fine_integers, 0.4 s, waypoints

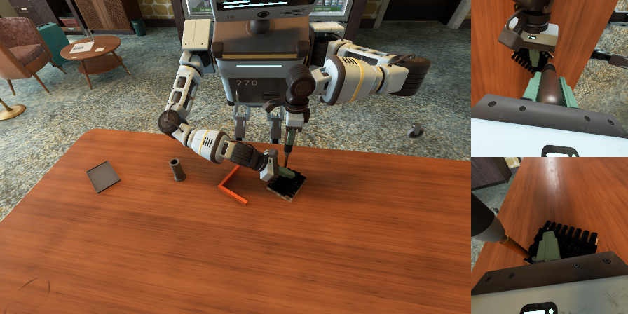R 477 137 42, -2 87 -49, 100 2 0, 0. L 428 118 189, 0 0 -100, -100 5 0, 34. Base. Camera 997 17 717, -66 -11 -74, -10 99 -5
47676,13661,4228,-15560,-15933,-9105,0,42799,11812,18855,-21640,22766,-68,3399,0,0,0

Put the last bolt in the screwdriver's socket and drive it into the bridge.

47669,13603,3907,-15711,-15915,-9070,14,42818,11828,18364,-21657,22816,-54,0,14,46,2
